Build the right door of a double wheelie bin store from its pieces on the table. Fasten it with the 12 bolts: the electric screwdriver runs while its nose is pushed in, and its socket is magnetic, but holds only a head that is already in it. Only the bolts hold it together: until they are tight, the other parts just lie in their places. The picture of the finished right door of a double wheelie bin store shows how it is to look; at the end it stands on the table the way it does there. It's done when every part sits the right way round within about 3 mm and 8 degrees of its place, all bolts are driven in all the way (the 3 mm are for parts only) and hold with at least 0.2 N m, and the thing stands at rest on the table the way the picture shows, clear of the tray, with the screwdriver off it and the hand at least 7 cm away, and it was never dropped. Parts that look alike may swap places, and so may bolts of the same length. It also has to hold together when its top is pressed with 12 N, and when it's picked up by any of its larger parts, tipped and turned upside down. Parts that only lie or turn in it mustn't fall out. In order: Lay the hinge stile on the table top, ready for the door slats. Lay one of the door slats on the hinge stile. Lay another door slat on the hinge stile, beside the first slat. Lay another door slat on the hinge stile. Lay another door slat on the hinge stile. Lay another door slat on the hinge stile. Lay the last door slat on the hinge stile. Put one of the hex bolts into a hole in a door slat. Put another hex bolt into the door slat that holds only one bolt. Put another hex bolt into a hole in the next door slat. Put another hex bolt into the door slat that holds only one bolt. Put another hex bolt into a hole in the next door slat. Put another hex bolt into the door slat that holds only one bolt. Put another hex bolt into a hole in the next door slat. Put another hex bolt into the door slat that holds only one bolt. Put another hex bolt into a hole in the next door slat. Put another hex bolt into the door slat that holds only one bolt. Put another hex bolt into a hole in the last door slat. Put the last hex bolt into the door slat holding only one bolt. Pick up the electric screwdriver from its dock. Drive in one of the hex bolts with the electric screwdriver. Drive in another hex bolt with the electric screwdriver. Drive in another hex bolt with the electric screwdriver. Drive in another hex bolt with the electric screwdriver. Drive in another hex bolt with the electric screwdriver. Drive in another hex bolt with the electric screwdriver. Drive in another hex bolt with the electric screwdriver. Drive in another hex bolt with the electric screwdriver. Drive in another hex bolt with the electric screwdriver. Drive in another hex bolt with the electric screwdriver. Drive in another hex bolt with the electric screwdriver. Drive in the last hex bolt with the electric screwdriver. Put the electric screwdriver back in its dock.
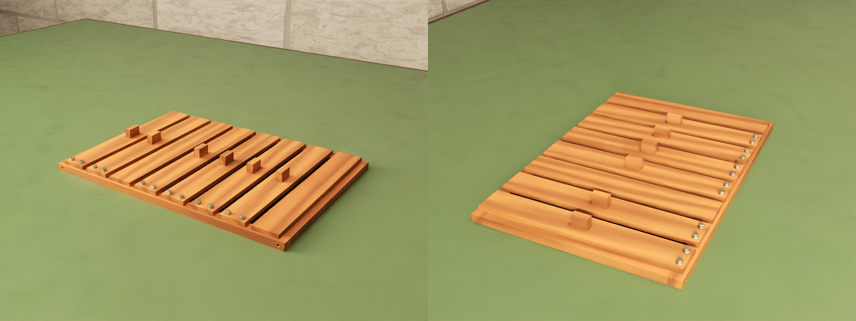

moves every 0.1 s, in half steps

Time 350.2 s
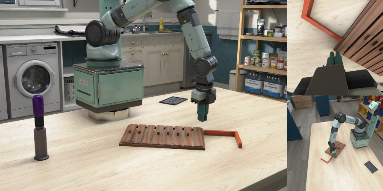C513 R560607585502599517417511445006e522479590

R441500417517530513500
R436500422517528511500
R434500426517528511500
R430502428517530511500
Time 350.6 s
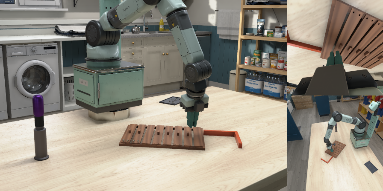C513 R547607567498596530407508466006e513483576

R426504430517530511500
R425502438518528509500
R421502441520530509500
R423504448520530507500e439530448
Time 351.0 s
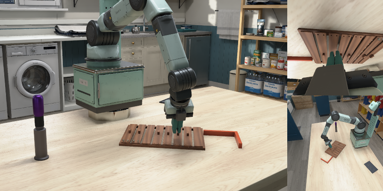C513 R530608553499590543401504489006e502489565

R419508451520528507500
R420510455518526505500
R434514464514522505500
R457518478510514503500
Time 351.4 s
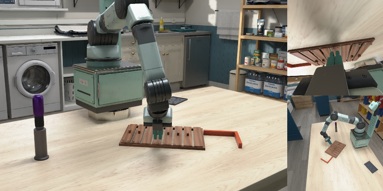C513 R513610543505584554400500509006e489496555

R480520491506506500500
R492518498
R498512500
hold
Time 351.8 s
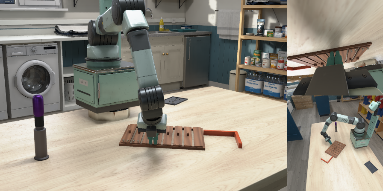C513 R511614542506582557401499512006e488500553

hold
hold
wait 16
R502504500
R504508502
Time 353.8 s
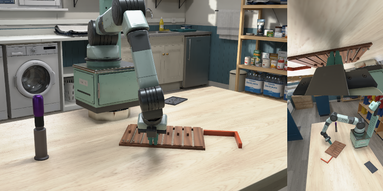C513 R511614542506582556401499512006e488500553

R502508502
R500506502
hold
R502502500
